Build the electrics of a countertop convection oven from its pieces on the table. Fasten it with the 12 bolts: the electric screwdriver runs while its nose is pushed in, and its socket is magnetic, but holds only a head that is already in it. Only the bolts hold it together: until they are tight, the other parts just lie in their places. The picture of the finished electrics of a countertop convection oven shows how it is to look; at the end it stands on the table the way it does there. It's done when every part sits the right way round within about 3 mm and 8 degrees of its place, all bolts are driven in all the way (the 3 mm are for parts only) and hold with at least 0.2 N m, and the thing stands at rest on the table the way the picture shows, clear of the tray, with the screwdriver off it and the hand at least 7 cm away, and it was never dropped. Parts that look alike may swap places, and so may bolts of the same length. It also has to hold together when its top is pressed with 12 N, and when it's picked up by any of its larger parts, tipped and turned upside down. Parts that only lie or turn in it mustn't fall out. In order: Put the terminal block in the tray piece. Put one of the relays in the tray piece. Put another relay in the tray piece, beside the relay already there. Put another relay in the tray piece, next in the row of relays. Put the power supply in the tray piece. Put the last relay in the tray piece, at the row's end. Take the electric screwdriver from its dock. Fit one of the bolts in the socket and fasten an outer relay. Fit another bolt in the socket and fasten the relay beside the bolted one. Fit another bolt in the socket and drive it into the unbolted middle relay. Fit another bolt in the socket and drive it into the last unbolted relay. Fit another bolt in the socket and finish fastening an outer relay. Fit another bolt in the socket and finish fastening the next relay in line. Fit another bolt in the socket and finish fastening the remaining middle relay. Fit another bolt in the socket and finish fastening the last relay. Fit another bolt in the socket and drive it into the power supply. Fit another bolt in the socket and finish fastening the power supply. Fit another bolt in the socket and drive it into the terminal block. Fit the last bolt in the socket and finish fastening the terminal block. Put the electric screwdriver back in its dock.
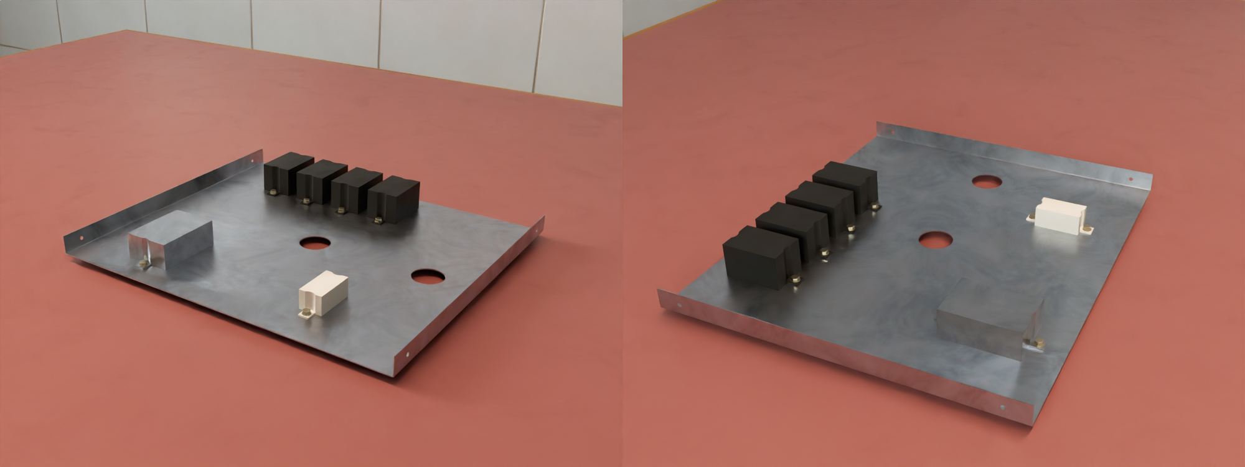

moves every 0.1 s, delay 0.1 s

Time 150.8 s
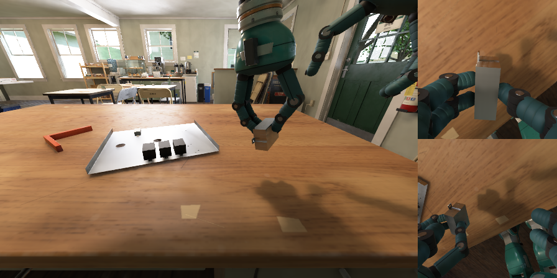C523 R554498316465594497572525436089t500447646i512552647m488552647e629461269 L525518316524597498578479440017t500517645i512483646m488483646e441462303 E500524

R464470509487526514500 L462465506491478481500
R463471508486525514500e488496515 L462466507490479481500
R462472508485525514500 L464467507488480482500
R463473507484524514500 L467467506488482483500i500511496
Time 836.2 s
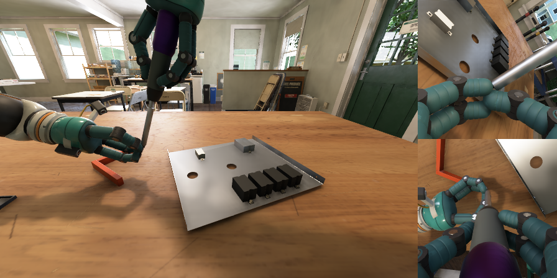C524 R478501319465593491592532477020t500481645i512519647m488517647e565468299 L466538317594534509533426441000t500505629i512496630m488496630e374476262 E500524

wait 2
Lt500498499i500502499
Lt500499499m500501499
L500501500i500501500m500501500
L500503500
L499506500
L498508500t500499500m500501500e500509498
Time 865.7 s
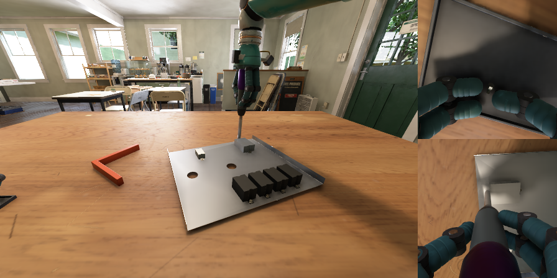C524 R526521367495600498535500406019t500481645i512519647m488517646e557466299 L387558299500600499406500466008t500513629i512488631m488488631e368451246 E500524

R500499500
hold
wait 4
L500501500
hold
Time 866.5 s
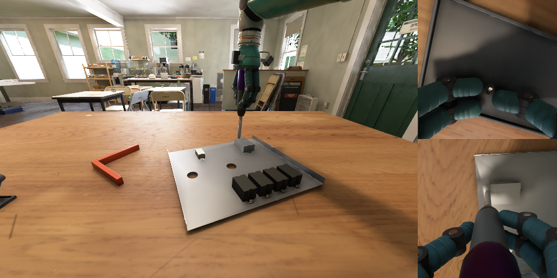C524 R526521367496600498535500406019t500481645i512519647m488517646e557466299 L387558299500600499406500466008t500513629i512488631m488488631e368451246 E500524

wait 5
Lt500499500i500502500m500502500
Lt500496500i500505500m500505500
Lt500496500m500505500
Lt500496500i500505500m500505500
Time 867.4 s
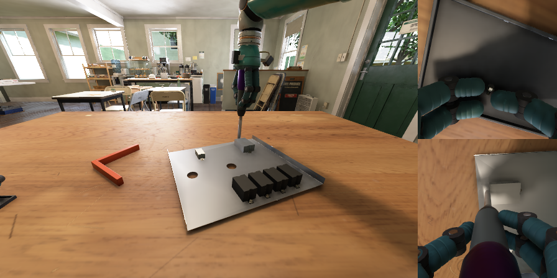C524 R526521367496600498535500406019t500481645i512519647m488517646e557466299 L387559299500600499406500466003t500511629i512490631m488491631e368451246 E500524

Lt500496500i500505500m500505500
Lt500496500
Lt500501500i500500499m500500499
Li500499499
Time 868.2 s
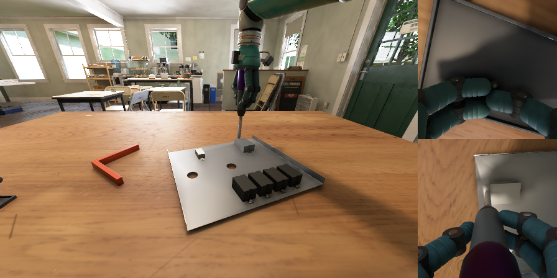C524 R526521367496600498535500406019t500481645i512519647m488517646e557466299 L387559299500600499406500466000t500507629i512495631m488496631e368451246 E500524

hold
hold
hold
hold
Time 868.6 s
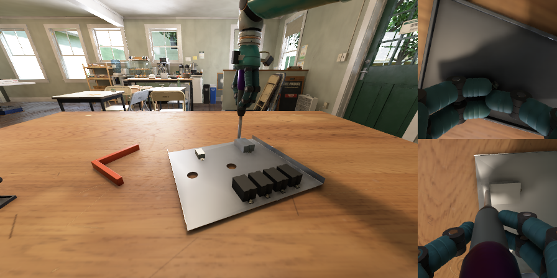C524 R526521367496600498535500406019t500481645i512519647m488517646e557466299 L387559299500600499406500466000t500507629i512495631m488496631e368451246 E500524

hold
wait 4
Lt500498499i500501499m500501499
Lt500497498i500503498m500503498
Lt500495497i500504497m500504497
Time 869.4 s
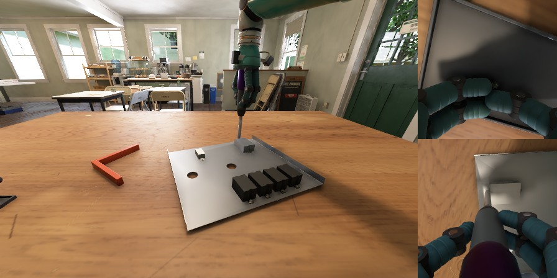C524 R526521367496600498535500406019t500481645i512519647m488517646e557466299 L387559299500600499406500466000t500507629i512496630m488496631e368451246 E500524

L500499500t500498499i500502499m500502499
L499497500
L499494500t500498499i500502499m500502499
L499492500
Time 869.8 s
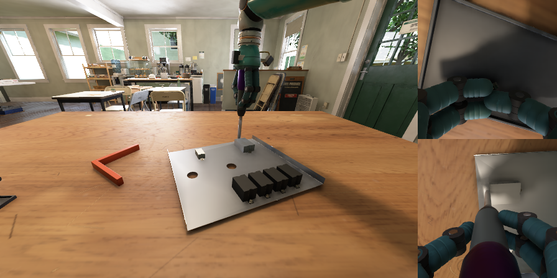C524 R526521367496600498535500406019t500481645i512519647m488517646e557466299 L386558299500600499406500466000t500506629i512496630m488497630e368451246 E500524

L500490500
L500490500
L500494500
hold
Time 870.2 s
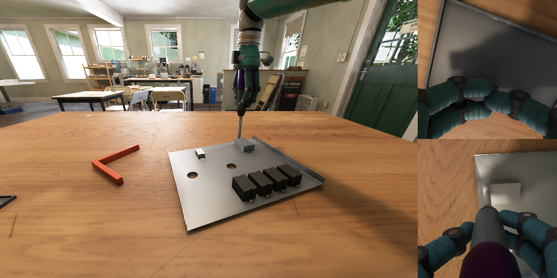C524 R526521367496600498535500406019t500481645i512519647m488517646e557466299 L386554299500600499406500466000t500506629i512496630m488497630e367449244 E500524

hold
hold
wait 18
L501500500500503500500
R500499500 L503499501500507500500
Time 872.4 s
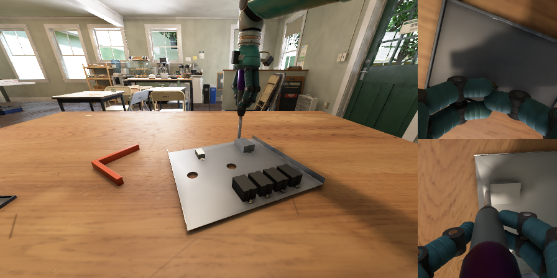C524 R526521367496600498535500406019t500481645i512519647m488517646e557466299 L386554299500600499406500467000t500506629i512496630m488497630e367449243 E500524

R500501501 L506498501500515500500
R500502501 L509496502500524500500
R500503500 L511495502500531500500
R500504500 L514495503500536500500
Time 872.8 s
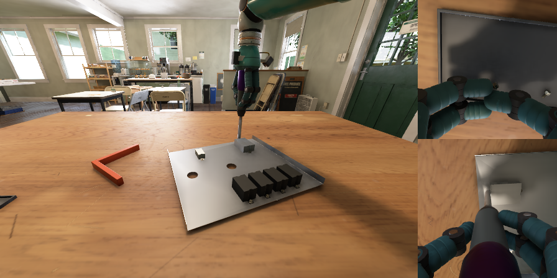C524 R526521367496600498535500407019t500481645i512519647m488517646e556467299 L389553300500600499400500494000t500506629i512496630m488497630e367449244 E500524

R500505501 L515496503500538500500e503497507
R500506501e496501500 L514496503500538500500
R499506501 L513496504500538500500
R499507500 L513497502500539500500
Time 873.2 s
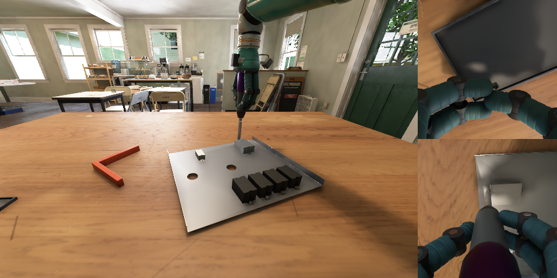C524 R526523367496600498536499407019t500481645i512519647m488517646e554467299 L395552301500600499413500549000t500506629i512496630m488497630e368449246 E500524

R499504499 L514494504500540500500
R499505499 L515495504500540500500e504497508
R500505499e507504500 L516495504500540500500
R501505498 L515495504500540500500e504497507
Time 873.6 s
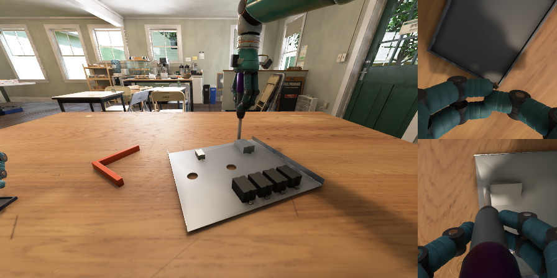C524 R525523367496600498535500406019t500481645i512519647m488517646e555467299 L402549302500600500456500590000t500506629i512496630m488497630e369450249 E500524

R502506499 L515496503500540500500
Rt500531483i500474489m500476489 L515494505501539500500
R501505501 L514496503501540500500
L514496503502540500500
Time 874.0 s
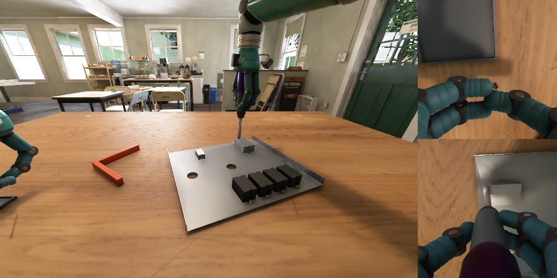C524 R526523367496600499536500407019t500481645i512519647m488517646e557467299 L408547304500600500514500599000t500506629i512496630m488497630e371449252 E500524

R501504501i500474488 L515496503504540500500e502497502
R500505501 L515497503507540500500
R499506500 L514496503508540499500
R499506499 L513496503508539498500
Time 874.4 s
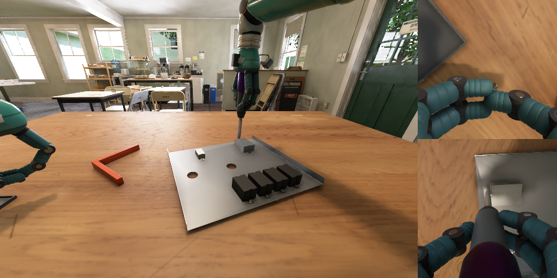C524 R526523367495600498535500407019t500481645i512519647m488517646e555467299 L415545305502600508568493573000t500506629i512496630m488497630e371448253 E500524

R500507499 L513497503508539497500
R500509499 L513497503508540496500e497498493
R500509499 L513497504508540494500
R500510500 L513498505507540493500
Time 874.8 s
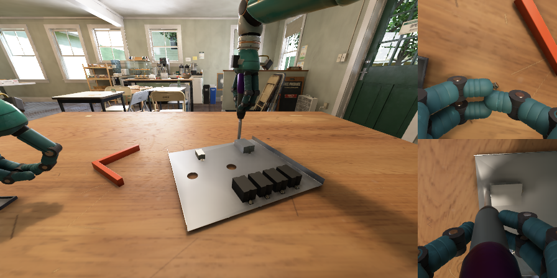C524 R525523367496600499536500407019t500481645i512519647m488517646e556467299 L421544306515598515596482521000t500506629i512496630m488497630e370448250 E500524

L513498505506537492500
R500511500 L513496505505534492500
L513496506505527492500
L513497505504520491500
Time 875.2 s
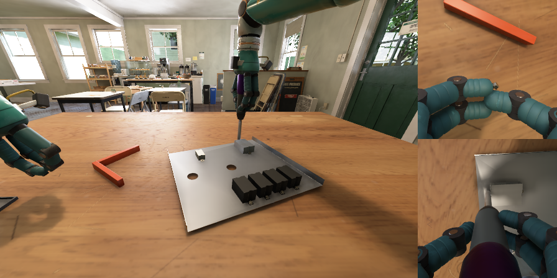C524 R525524367496600499536500407019t500481645i512519647m488517646e555468299 L427543308533594511591472468000t500506629i512496630m488497630e370450250 E500524

L514498505503516491500
L514498505502512491500
L514498504502509491500e502504506
R501510500e504507501 L514498504502506491500
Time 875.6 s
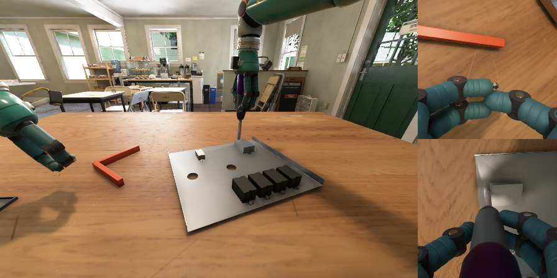C524 R525524367496600499536500407019t500481645i512519647m488517646e555468299 L433542310548588506577462449000t500506629i512496630m488497630e370452252 E500524

L514497504501504491500
L513498504501502490500
L514497505501500490500
L515499504501500490500
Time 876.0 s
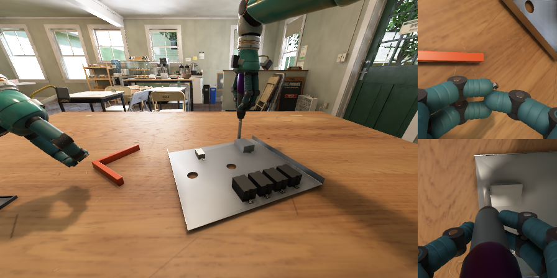C524 R525523367496600498536500407019t500481645i512519647m488517646e556468299 L439540311560580506568453444000t500506629i512496630m488497630e370454254 E500524

L514499504501500491500t500497498
L513499504501500491500t500496498i500503498m500503498
L514499504501500490500
L514499504501499490500e501508504
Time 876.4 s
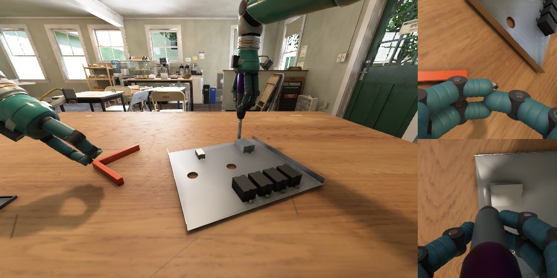C524 R526523367496600499536500407019t500481645i512519647m488517646e556468299 L446539313570571507561445443000t500505629i512496630m488497630e370458255 E500524

L514499504501500491500
L515500504501500491500
L515500504501500490500
L515501503501500490500
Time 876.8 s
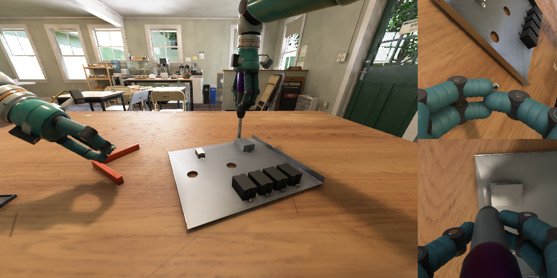C525 R524528368496600499537500407019t500481645i512519647m488517646e556472301 L452543314580560509554437443000t500505629i512496630m488497630e371467256 E500524

L514501503500500491500
L514501504500500491500
L515501504501500490500
L515501505501500490500
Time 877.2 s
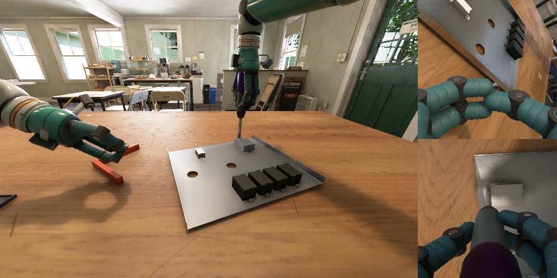C525 R524528368496600499537500407019t500481645i512519647m488517646e556472301 L458543316587548509544431442000t500505629i512496630m488497630e372474258 E500524

L514500505501500491500
L513500504501500492500
L510501502501499494500
L507501501500499496500
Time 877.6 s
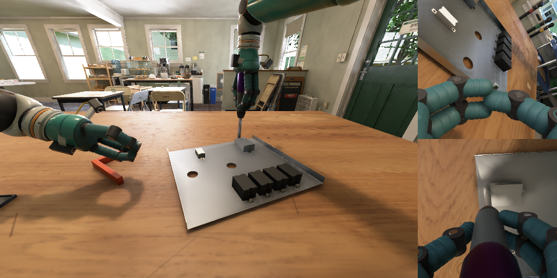C525 R524528368496600499537500407019t500481645i512519647m488517646e556472301 L464542317593536510535427441000t500505629i512496630m488497630e373482259 E500524

L504501501500500498500
hold
hold
hold
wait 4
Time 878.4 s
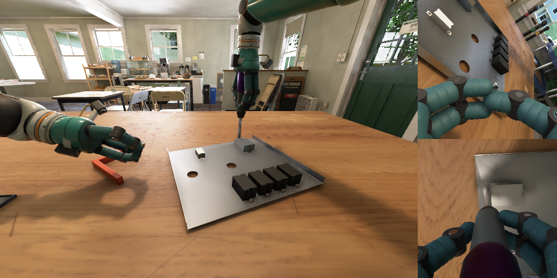C525 R524528368496600499537500407019t500481645i512519647m488517646e556472301 L466542317594534511533426441000t500505629i512496630m488497630e373484259 E500524

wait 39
R500508500
R501506500
R501502499
R501498499 L500500501
R500494499
R500490499
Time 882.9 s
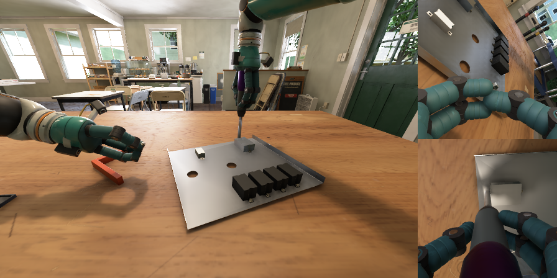C525 R524527368496600498537500407019t500481645i512519647m488517646e557472301 L466542317594534510533426441000t500505629i512496630m488497630e373484259 E500524

R499480499
R497474496500497501500
R490475490500490502500
R482475483500483503500
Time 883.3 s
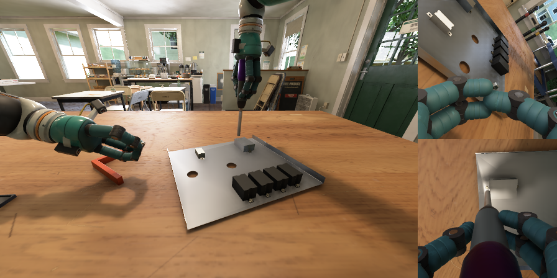C525 R523518367495600498540500408019t500481645i512519647m488517646e558468301 L466542317594534511533426441000t500505629i512496630m488497630e373484259 E500524

R475477476501475505500
R471479469502470507500
R470482464502467507500
R469482462503466507500
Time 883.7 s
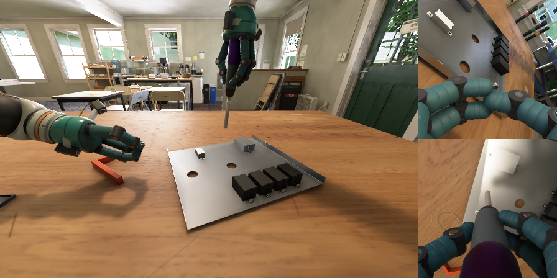C525 R512509355488599497572507430019t500481645i512519647m488517646e565466300 L466542317594534510533426441000t500505629i512496630m488497630e373484259 E500524

R468483463503466507500
R469484465504467507500
R470485464505467508500
R471485463505468508500
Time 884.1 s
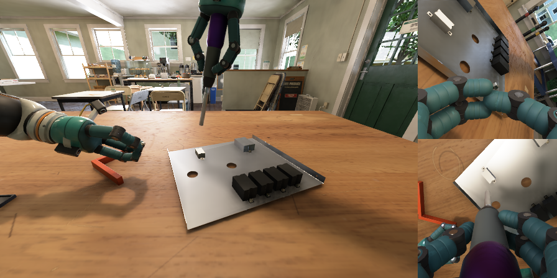C525 R498501339480598495595519475019t500481645i512519647m488517646e568466300 L466542317594534510533426441000t500505629i512496630m488497630e373484259 E500524

R471486462506468508500
R470487463506469508500
R473492469506474507500
R478499477504481505500
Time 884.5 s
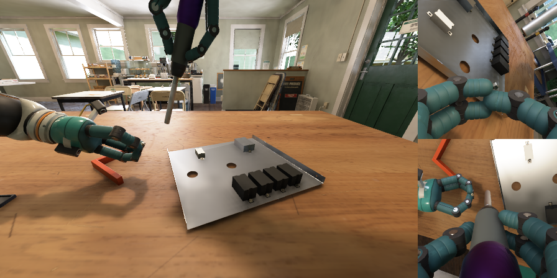C525 R486496323471595493593530522019t500481645i512519647m488517646e568467300 L466542317594534510533426441000t500505629i512496630m488497630e373484259 E500524

R484509487502489503500
R490514495501495501500
R494513499
R497508500
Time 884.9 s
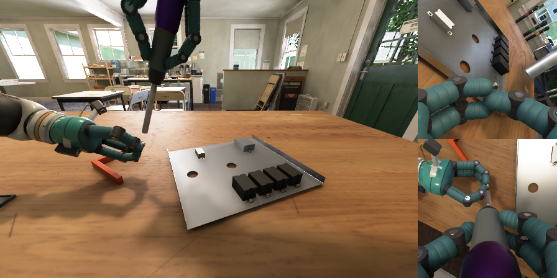C525 R479500318469595492587532537019t500481645i512519647m488517646e565470301 L466542317594534510533426441000t500505629i512496630m488497630e373484259 E500524

hold
hold
hold
R501500500
hold
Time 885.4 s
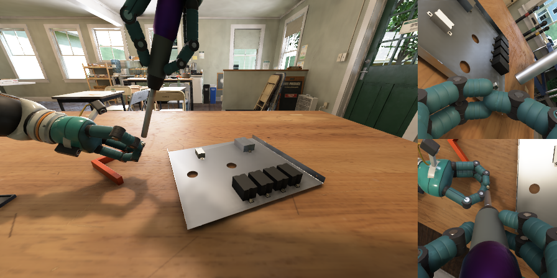C525 R479501318469595492587532537019t500481645i512519647m488517646e564471301 L466542317594534510533426441000t500505629i512496630m488497630e373484259 E500524

hold
hold
hold
hold
hold
hold
hold
hold
hold
R500499500
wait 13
R500500501
R499501502
R498502503
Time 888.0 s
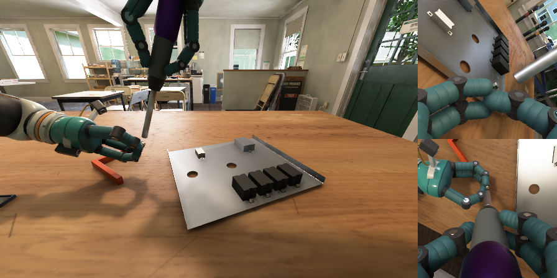C525 R479502318469595492587532537019t500481645i512519647m488517646e564471301 L466542317594534510533426441000t500505629i512496630m488497630e373484259 E500524

R498502504
R498503503
R497504502
R497505501
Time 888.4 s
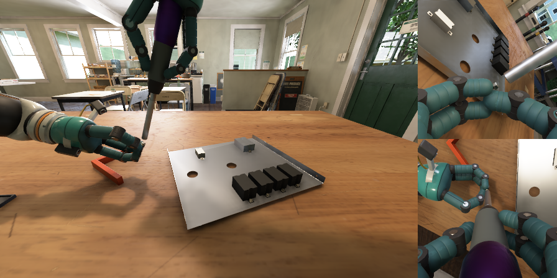C525 R478504319469595491587532537019t500481645i512519647m488517646e563472301 L466542317594534510533426441000t500505629i512496630m488497630e373484259 E500524

R499504500 L500499500
R500502499
R500501499
R499501499501498500500
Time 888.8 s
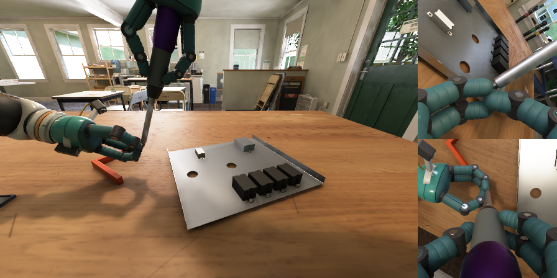C525 R477505319469595492587532537019t500481645i512519647m488517646e563473301 L466542317594534510533426441000t500505629i512496630m488497630e373484259 E500524

R499501499502495500500
R500501500505485501500 L500500500
R500501500510471501500
R500501500513463501500
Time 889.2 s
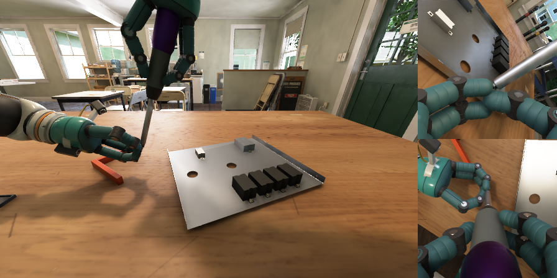C525 R477506319469595492579530553019t500481645i512519647m488517646e563473301 L465542317594534511533426441000t500505628i512496630m488497630e373484259 E500524

R500500500514462501500
R500500500507481501500
R500500499496512500500
R499500499487535499500
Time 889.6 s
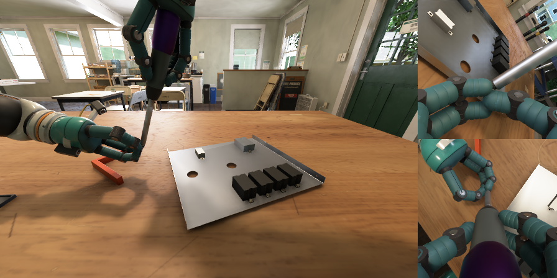C525 R477506319471595493555522581019t500481645i512519647m488517646e562473301 L465542317594534511533426441000t500505628i512496630m488497630e373484259 E500524

R499500500484545498500
R499500500483547498500
R499500499483547499500
R500500499483546499500 Lt500499499i500503499m500502499
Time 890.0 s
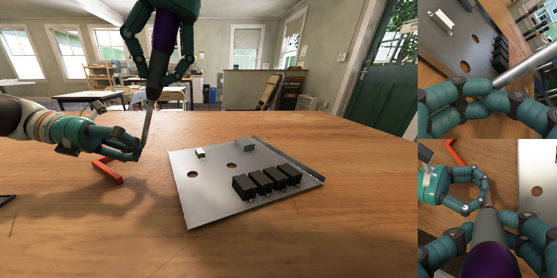C525 R477506319468594491591533524019t500482645i512519647m488517646e563473301 L465542317594534510533426441000t500505628i512496630m488497630e373484259 E500524

R500499500484545499500
R499499500491525499500
R499499500501496500500 Lt500498499
R500499500505485501500
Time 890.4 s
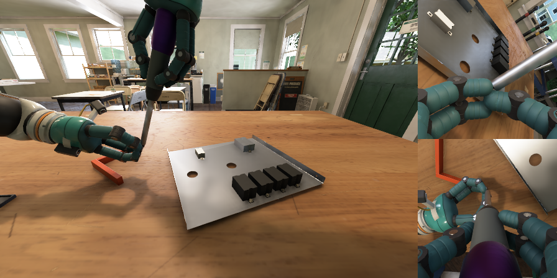C525 R477506319466594492592531474019t500481645i512519647m488517646e564473301 L465542317594534510533426441000t500505629i512496630m488497630e373484259 E500524

R500500500503491501500
R500500500501497500500
hold
Lt500497498
